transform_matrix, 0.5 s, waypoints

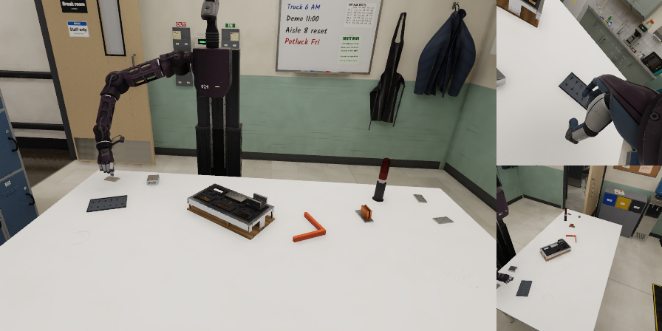R 421 -399 77, 5 9 -99, 90 42 8, 29, tips 13 10 91, 13 68 91, 6 37 62, -9 33 56, -18 33 50. Base. Camera 1586 269 671, -91 -5 -41, -7 100 2
matrix: -0.428 0.903 0.047 0.421 0.902 0.422 0.093 -0.399 0.064 0.082 -0.995 0.077; gripper: 0.029; thumb: 0.013 0.010 0.091; index: 0.013 0.068 0.091; middle: 0.006 0.037 0.062; ring: -0.009 0.033 0.056; little: -0.018 0.033 0.050
base: 0.000 0.000 0.000

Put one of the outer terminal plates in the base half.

matrix: -0.677 0.734 0.060 0.376 0.731 0.680 -0.059 -0.509 -0.084 0.004 -0.996 0.063; little: -0.018 0.033 0.049
